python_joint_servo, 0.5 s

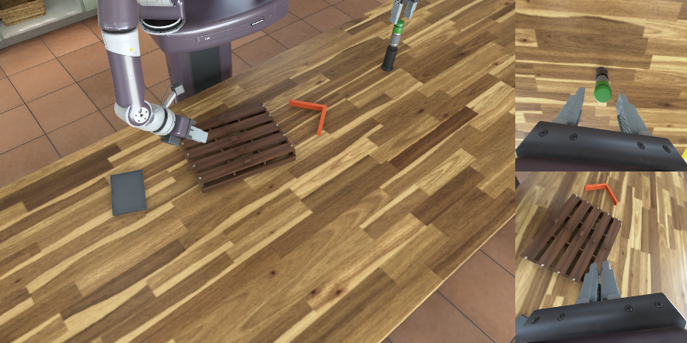R joints 33 60 -12 117 -134 -51 163, 380 -247 202, 0 67 -74, 84 40 36, 9. L joints 66 40 21 81 -3 39 -63, 239 604 217, -4 1 -100, 0 100 1, 56. Torso joints 797. Base. Camera 1128 -540 1022, -53 34 -77, 53 85 1
right.servo_j([0.577, 1.044, -0.206, 2.043, -2.343, -0.897, 2.846])
right.gripper.move(0.009)
left.servo_j([1.145, 0.690, 0.371, 1.407, -0.059, 0.686, -1.102])
left.gripper.move(0.056)
torso.move(0.797)
base.move(0.000, 0.000, 0.000)

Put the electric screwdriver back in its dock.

left.servo_j([1.144, 0.619, 0.331, 1.420, -0.053, 0.787, -1.109])
